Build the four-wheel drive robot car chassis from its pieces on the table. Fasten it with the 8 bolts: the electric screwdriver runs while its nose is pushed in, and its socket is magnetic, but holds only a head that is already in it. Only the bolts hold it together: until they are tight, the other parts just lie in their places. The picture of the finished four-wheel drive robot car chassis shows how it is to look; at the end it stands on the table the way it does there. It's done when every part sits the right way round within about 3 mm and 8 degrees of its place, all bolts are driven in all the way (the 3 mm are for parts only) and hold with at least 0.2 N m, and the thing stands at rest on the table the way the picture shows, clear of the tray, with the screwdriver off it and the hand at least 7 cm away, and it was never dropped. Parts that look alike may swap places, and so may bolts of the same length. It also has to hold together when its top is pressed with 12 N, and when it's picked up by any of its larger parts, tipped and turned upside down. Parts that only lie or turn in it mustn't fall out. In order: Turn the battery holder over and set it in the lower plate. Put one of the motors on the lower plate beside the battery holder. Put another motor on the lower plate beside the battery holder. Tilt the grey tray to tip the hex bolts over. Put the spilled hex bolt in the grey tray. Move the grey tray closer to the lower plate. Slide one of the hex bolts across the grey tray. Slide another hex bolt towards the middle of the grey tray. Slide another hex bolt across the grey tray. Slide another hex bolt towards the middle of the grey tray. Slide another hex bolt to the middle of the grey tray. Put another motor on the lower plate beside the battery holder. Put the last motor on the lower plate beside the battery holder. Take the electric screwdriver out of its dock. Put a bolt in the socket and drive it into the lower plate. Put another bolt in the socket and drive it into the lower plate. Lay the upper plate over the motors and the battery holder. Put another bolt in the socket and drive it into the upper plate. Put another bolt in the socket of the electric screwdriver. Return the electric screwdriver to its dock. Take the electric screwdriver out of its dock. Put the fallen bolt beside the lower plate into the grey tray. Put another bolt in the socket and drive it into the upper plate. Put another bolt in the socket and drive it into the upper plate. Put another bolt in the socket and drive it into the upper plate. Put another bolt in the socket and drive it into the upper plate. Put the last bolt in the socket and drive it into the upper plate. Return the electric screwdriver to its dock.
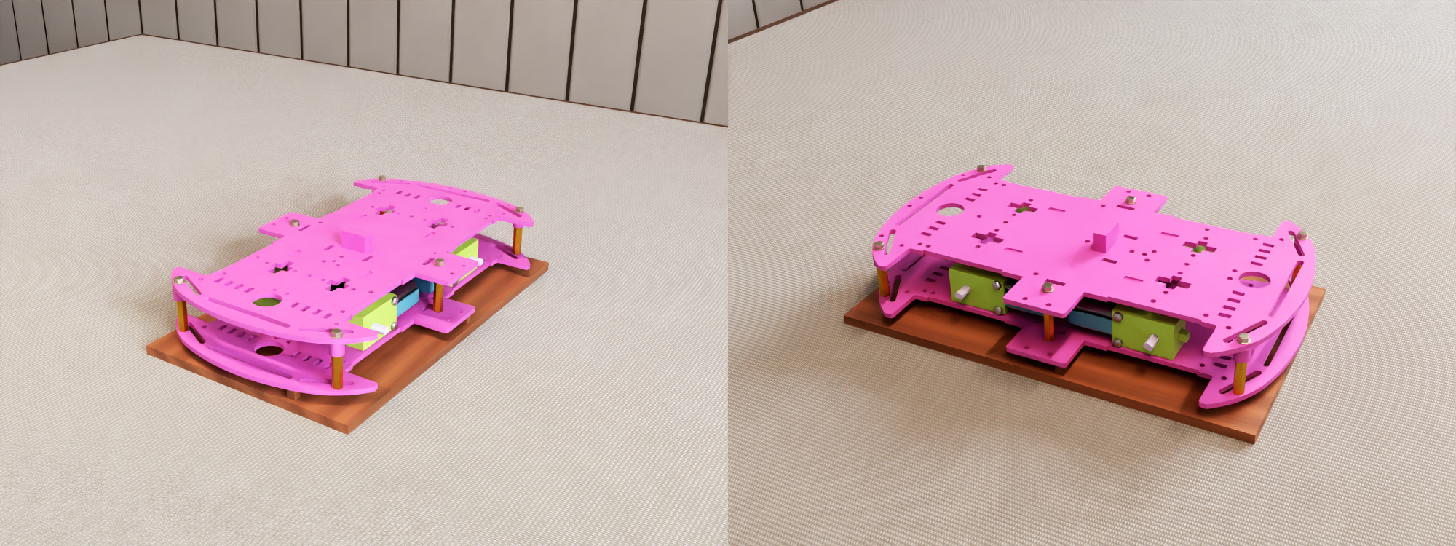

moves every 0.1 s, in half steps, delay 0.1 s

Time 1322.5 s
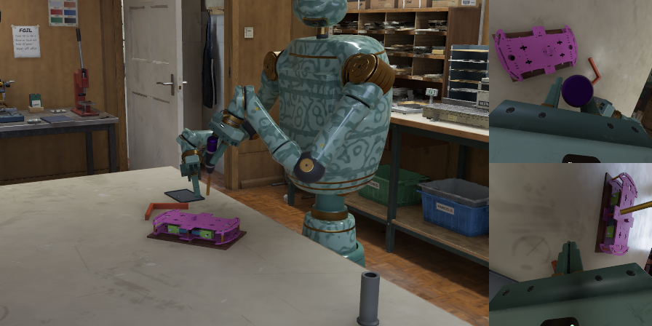C513 R465643738518574435486436424002e510599819 L476602698451587502439464570031e548599662

R517496465498544458500
R515494463497540456500e509514482
R515494463497538454500
R514494461497538452500
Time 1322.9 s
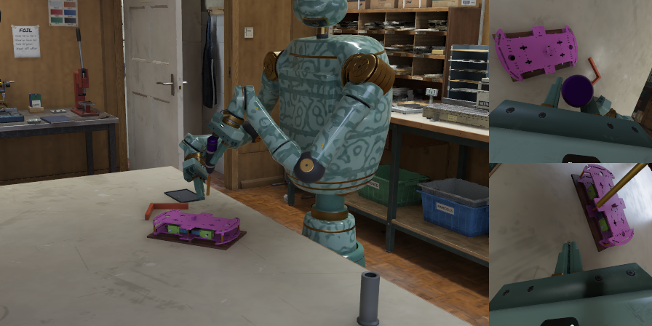C513 R468642731519567428448445435002e512602816 L476602698451587502439464570031e548599662

R515494463497536452500
R515494465499536452500
R515494465499536452500
R515494463497536454500e515514481
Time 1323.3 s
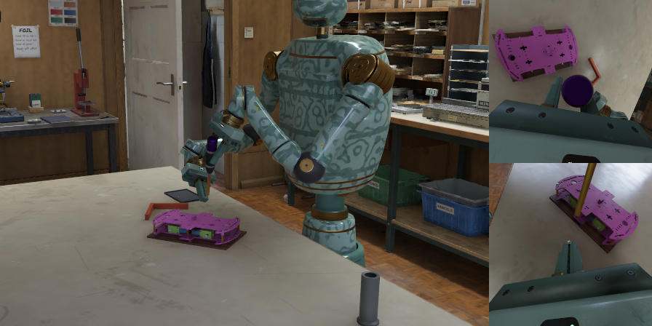C513 R471641721522557421413475458002e512604813 L476602698451587502439464570031e548599662

R511496468498532458500
R509496476499526466500
R506496485499514480500
R503498495
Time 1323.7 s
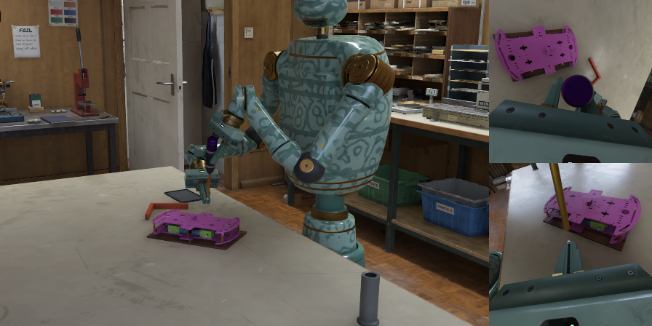C513 R473640716520551416403498476002e515606810 L476602697451587502439464570031e548599662

hold
hold
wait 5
R500500500500502500500
hold
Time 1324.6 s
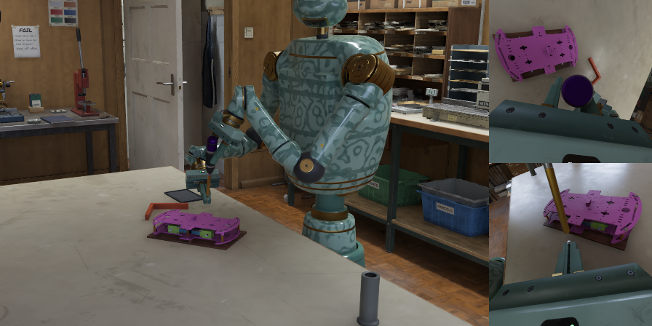C513 R473640716520550416403499476002e515606810 L476602698451587502439464570031e548599662

hold
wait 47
L503502504
L503508506
L501512506
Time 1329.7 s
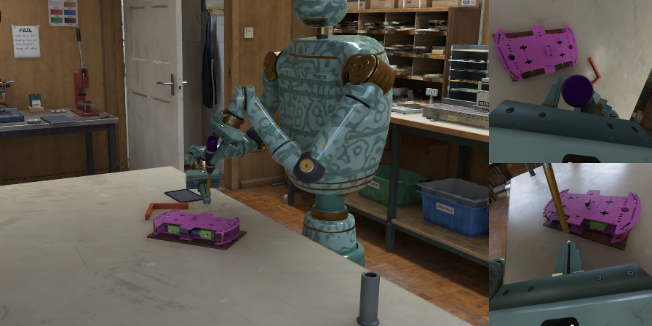C513 R473640716519550416403499477002e515606810 L476603698451587502439464571031e549600662

L501512508
R500498500 L501508506
L501506504
L501504504
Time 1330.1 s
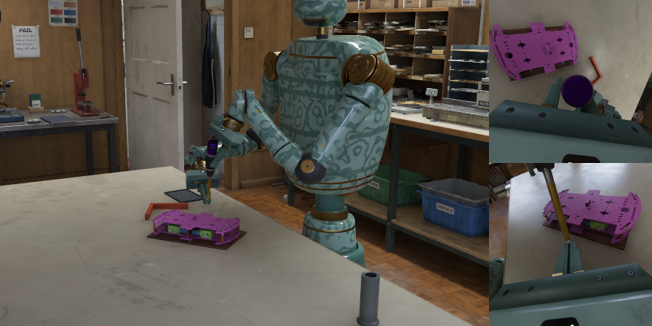C513 R473640716519550416403499477002e515606810 L476605699451587502439464570031e549600662

L500502502
hold
R502496500 L500500500
hold
L502502500
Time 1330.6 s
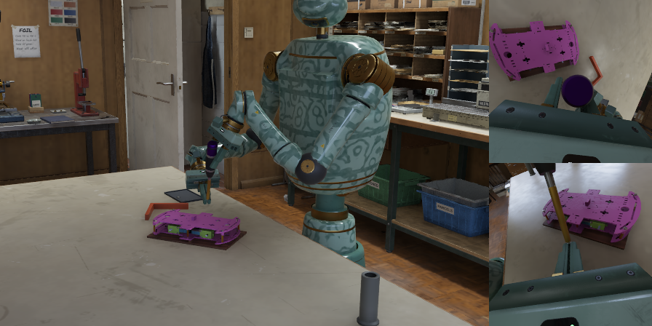C513 R473640716519551416403499477002e515606810 L476606700451587502439464570031e549600662

L502502502
hold
L501500504
L501502506
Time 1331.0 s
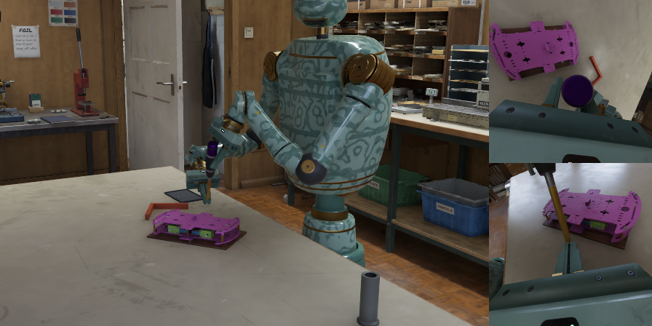C513 R473641716519551416403499477002e515606810 L476606700451587502439464570031e550600662

L499502504
L498502502
hold
L500504502
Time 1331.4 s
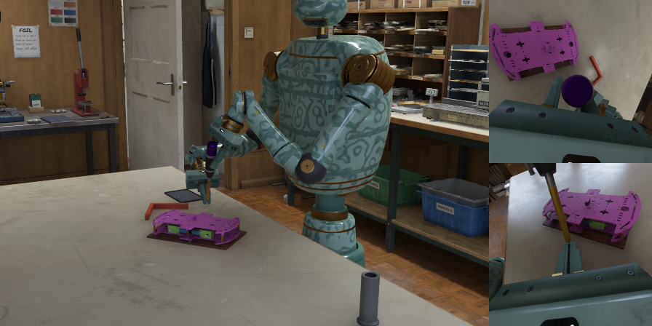C513 R473641716519551416403499477002e515605810 L475606700451587502439464571031e549600662

L500506502
L501508504
L501508504
L501508504
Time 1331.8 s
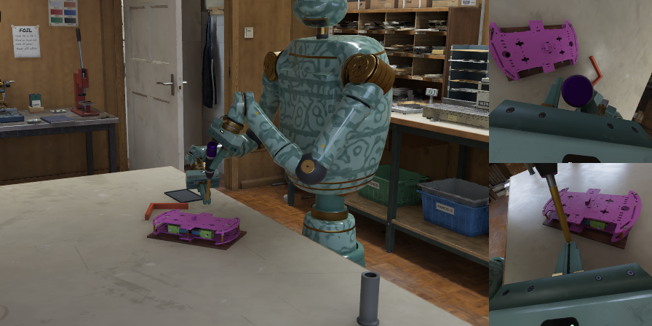C513 R473641716519551416403499477002e515606810 L475607700451587502439464570031e550600662

L501508504
L501506506
L501506504
hold
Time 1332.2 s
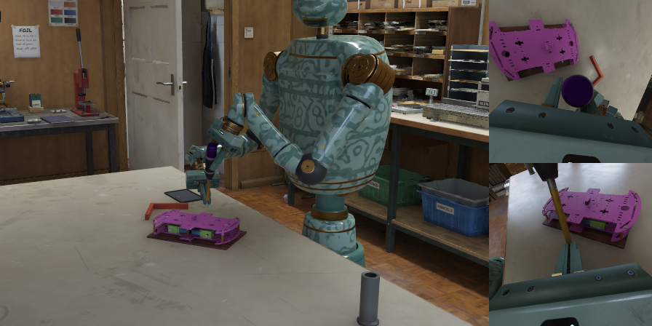C513 R473641716519552416403499477003e515605810 L475608700451587501439464570031e550600662

hold
L501504504
hold
hold
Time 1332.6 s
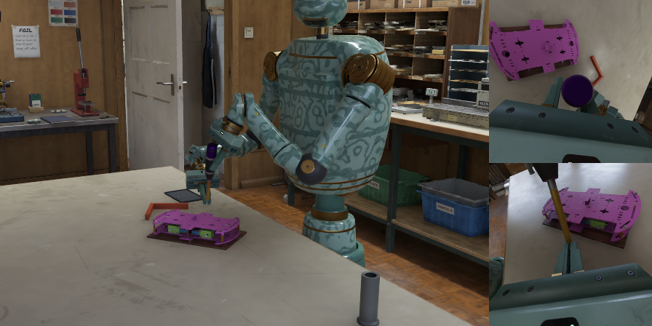C513 R473641716519552416403499477003e515605810 L475608701451587501439465571031e550600662

hold
hold
hold
hold
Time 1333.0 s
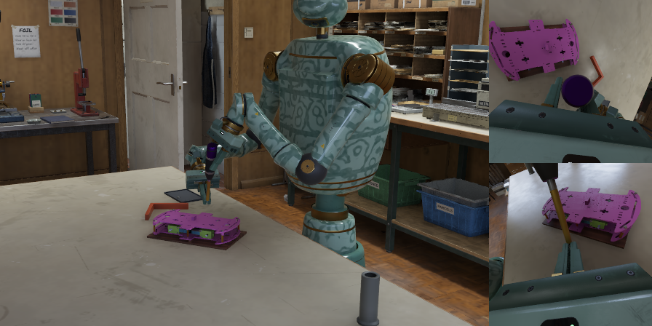C513 R473641716519551416403499477002e515605810 L475608700451587501439465571031e550600662

R501494496498498500515 L501502504
R501494496498498500509 L502500502
L502496502
L502492498
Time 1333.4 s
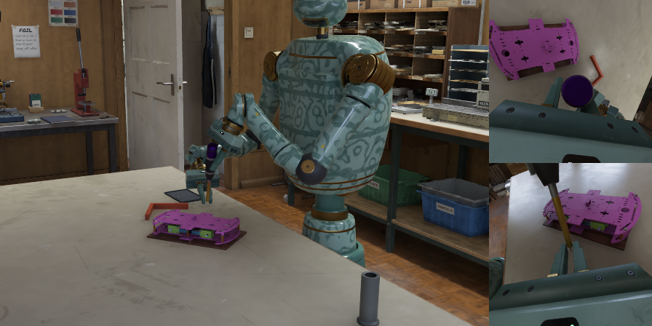C513 R473640715520551416403498476012e515606810 L475608701451587502439464570031e550601662

L502492498
hold
L500496500
hold
hold
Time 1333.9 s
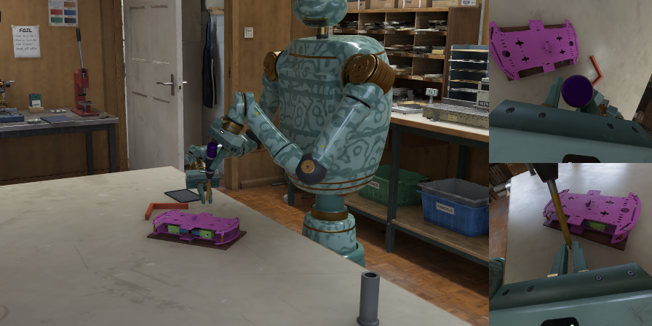C513 R473640716520551416403498476012e515605810 L475607700451587502439464570031e550600662

hold
hold
hold
hold
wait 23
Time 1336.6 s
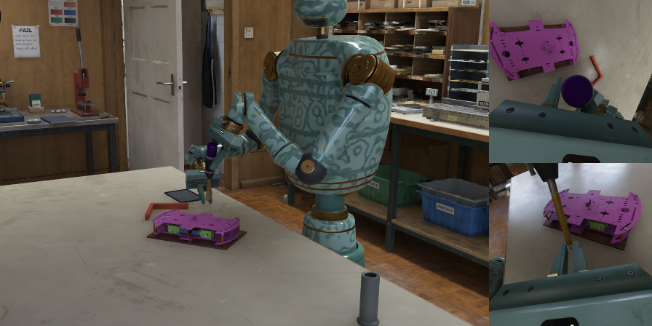C513 R473640716520551416403498476012e515605810 L475607700451587502439464570031e550600662

hold
hold
hold
hold
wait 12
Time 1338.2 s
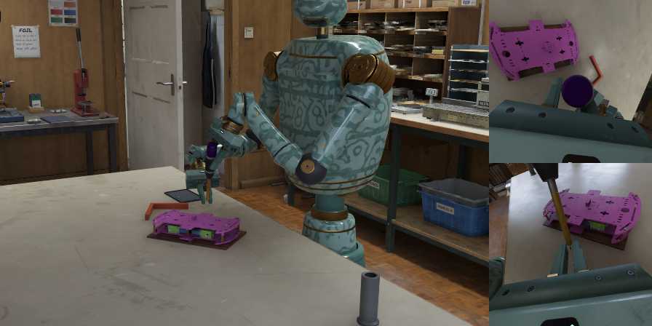C513 R473640716520551416403498476012e515605810 L475607700451587502439464570031e550600662

hold
hold
hold
hold
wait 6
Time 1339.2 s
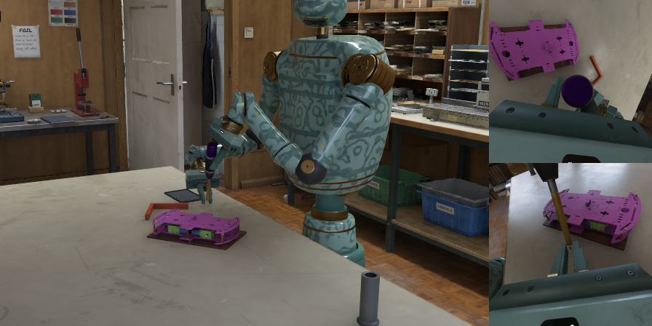C513 R473640716520551416403498476012e515605810 L475607700451587502439464570031e550600662

hold
hold
hold
hold
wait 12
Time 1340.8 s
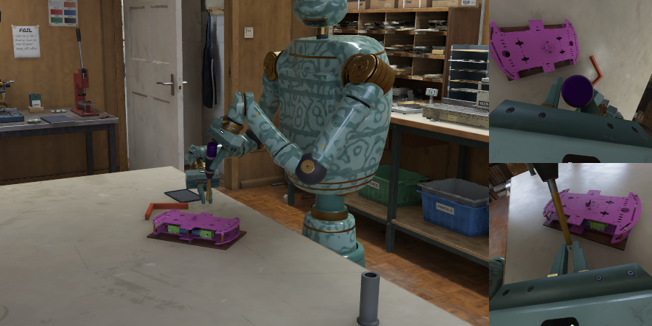C513 R473640716520551416403498476012e515605810 L475607700451587502439464570031e550600662

hold
hold
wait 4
L502496500
R498490502 L501486492498502500500
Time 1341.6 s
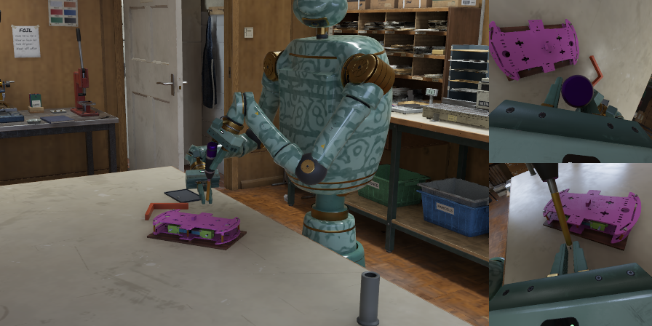C513 R473640716520551416403498476012e515605810 L475607700451587502439464570031e550600662

R494480503 L499474478496506501500
R494482473502500500500 L487470457488518502500
R496486432504500501503e478512449 L474474437478532501500
R499490411506500501500 L464476425472538502500
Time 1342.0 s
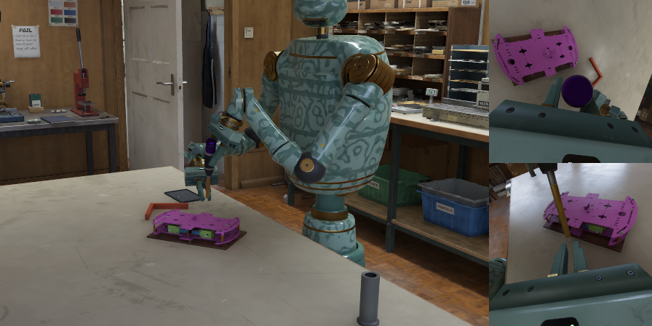C513 R472637711520552417403499476012e511606805 L473602693451587501447469579031e547597656

R501492413506500501495 L462476423470540503500
R499494417506500501500 L462474423470542505500
R499500425504500501500e483508430 L462476423472542504500
R500512445502500502500 L467492430474536504500
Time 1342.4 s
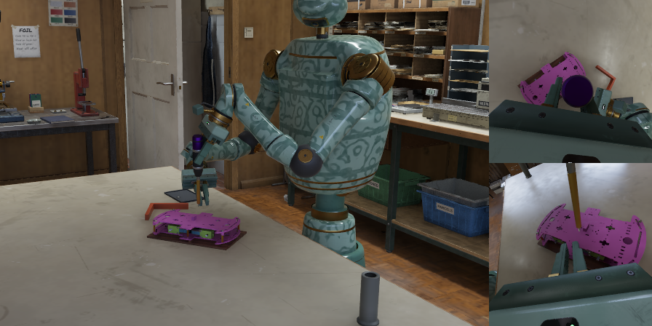C513 R471636692520555419403499476010e506608790 L465598676448586497475488596031e544588642

R500524474502500502500 L475508445478528503500
R499518494 L489520469488516502500
L498528490496506501500
L502522500
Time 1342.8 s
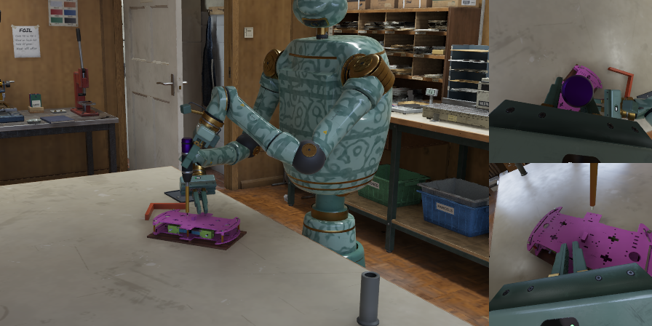C513 R471640687520556420403499475010e506608786 L460602665446584496493501600031e546587638

hold
hold
hold
hold
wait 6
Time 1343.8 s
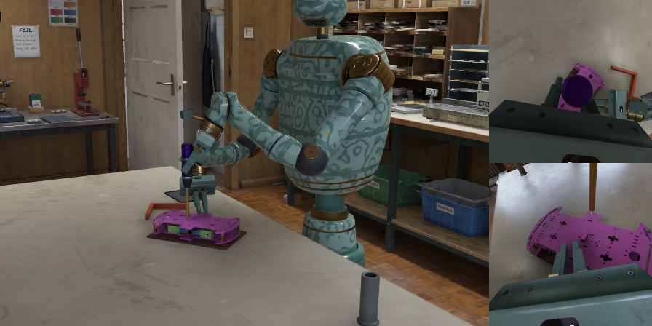C513 R471640687519556420403499476010e506609786 L460603665447584496493501600031e546588638

hold
hold
hold
hold
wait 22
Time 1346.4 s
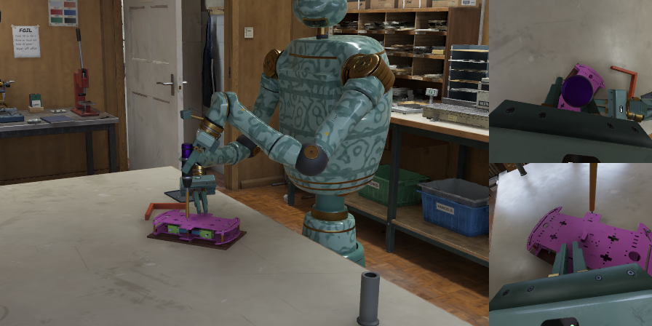C513 R471640687519556420403499476010e506609786 L460603665447584496493501600031e546588638

hold
hold
hold
hold
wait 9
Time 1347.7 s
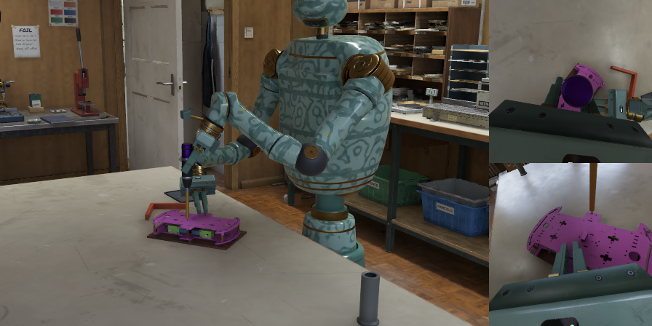C513 R471640687519556420403499476010e506609786 L460603665447584496493501600031e546588638

hold
hold
hold
hold
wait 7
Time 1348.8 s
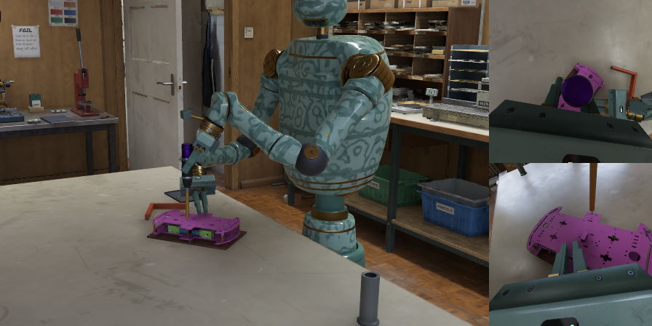C513 R471640687519556420403499476010e506609786 L460603665447584496493501600031e546588638

hold
hold
hold
hold
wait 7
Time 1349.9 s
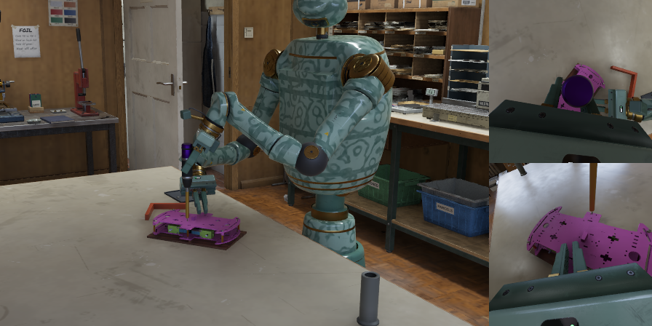C513 R471640687519556420403499476010e506609786 L460603665447584496493501600031e546588638

hold
hold
R502502500 L502504502
R500506500 L502510502
R500506500 L502512502
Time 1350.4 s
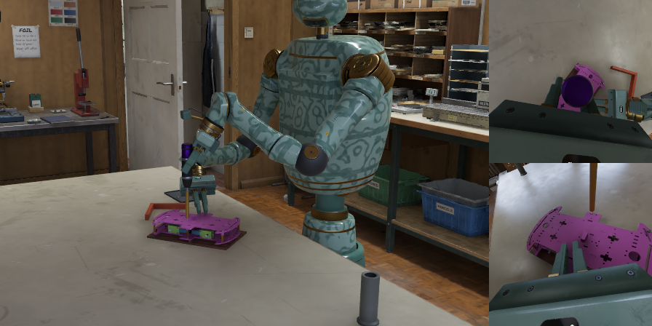C513 R471640687519556420403499476010e506609786 L460604666447584496493501600031e547588638

R500506500 L502510502
R500506500 L500506502
R500506500 L500504500
L502502500
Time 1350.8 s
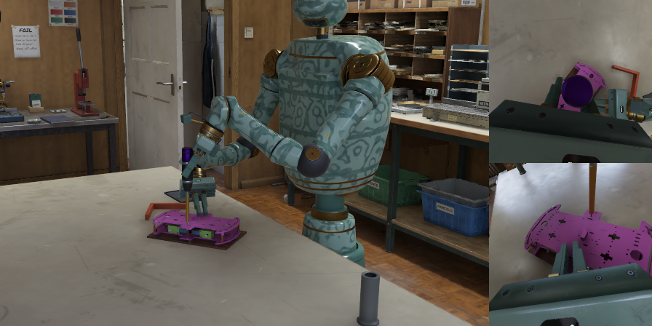C513 R471641686519556420403499476010e507609786 L460606666446584496493501600031e547589638

hold
L500500498
hold
R502504500 L500500500
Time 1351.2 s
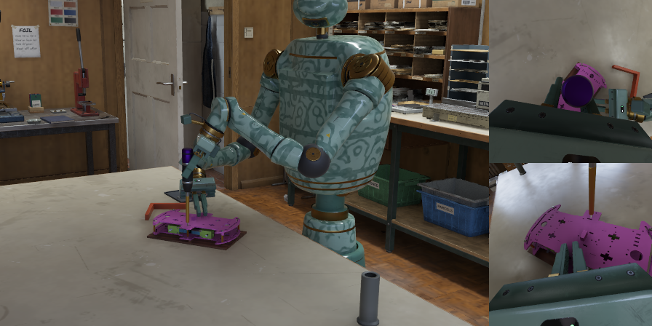C513 R471641686519556419403499476010e507609786 L460606666447584496493500600031e548589638

hold
hold
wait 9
L502502500
hold
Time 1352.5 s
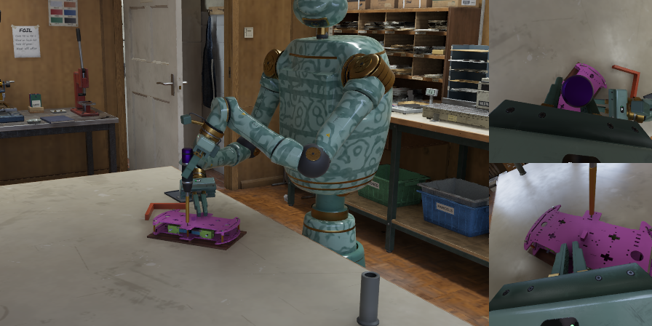C513 R471642686519556419403499476010e507609785 L460606666446584496493501600031e548589638

L502504498
L501502496
hold
L500502498
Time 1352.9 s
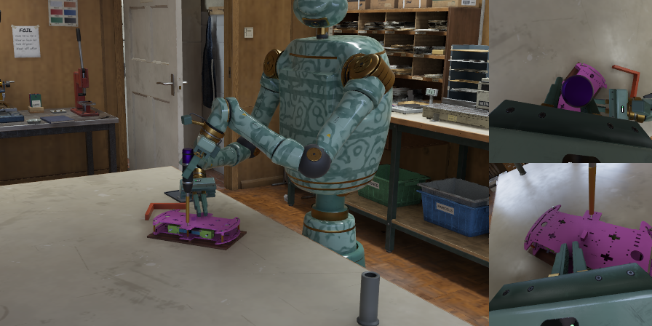C513 R471642686519556419403499476010e507609785 L461606665446584496493500600031e548589638

L499502496
hold
L499502496
hold
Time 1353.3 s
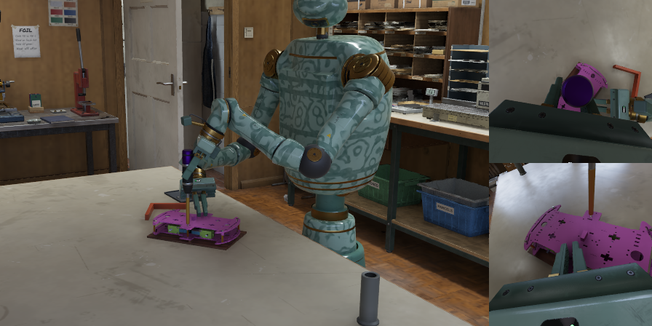C513 R471642686519556419403499476010e507609785 L460607665446584496493500600031e548589638

L500498500
L500500502
L500502502
L500504502
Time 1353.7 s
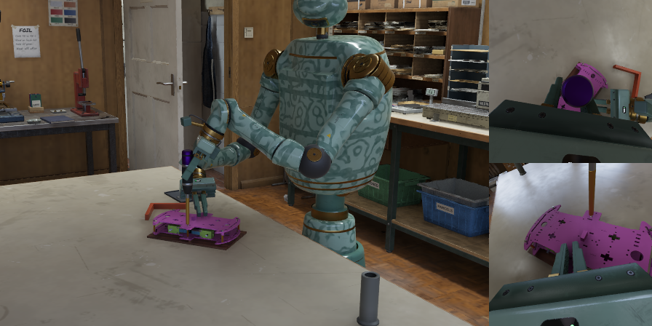C513 R471642686519556419403499476010e507609785 L460608665446584496493500600031e548589638

L500504502
L500504502
L501506504
hold
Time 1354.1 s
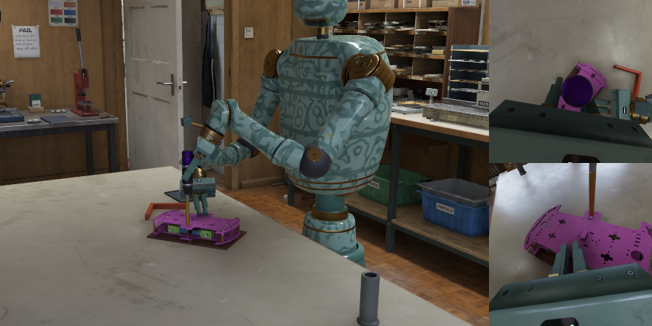C513 R471642686519556419403499476010e507609785 L460608665446584495493501600031e548589638

L502502502
L502502500
L502504498
L502504498
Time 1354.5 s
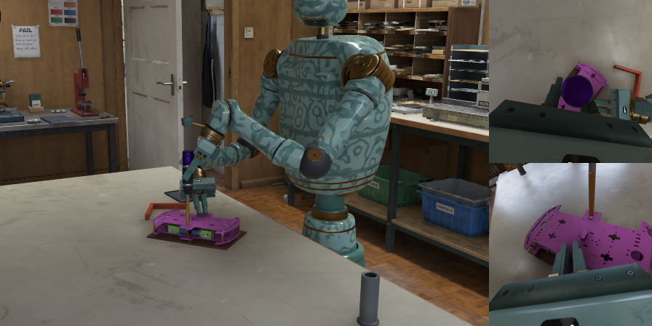C513 R471642686519556419403499476010e507609785 L461608665446584496493501600031e549590638

L502504498
L502504498
L501504496
hold
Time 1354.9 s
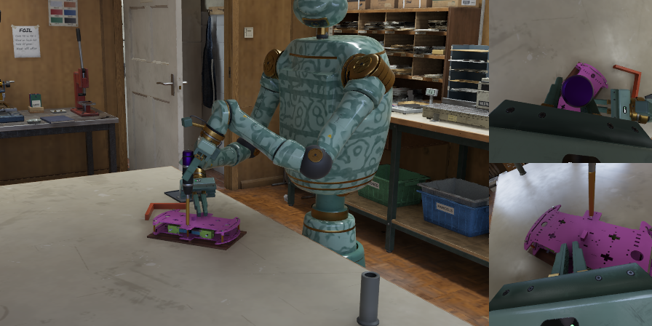C513 R471642686519556419403499476010e507609785 L461608665446584497493500600031e549590638

L500504500
hold
L500502502
hold
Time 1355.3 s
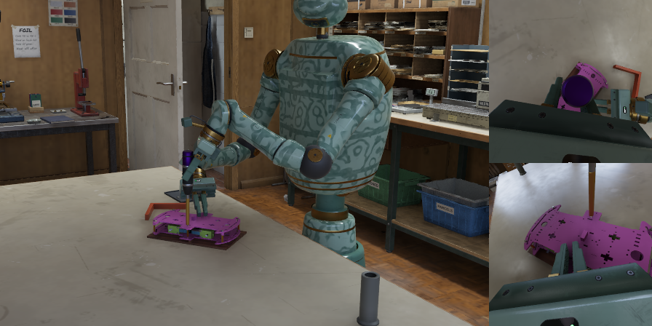C513 R471642686519556419403499476010e507609785 L461608665446584496493500600031e549590638

L500504500
L500504500
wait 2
Le500510516
hold
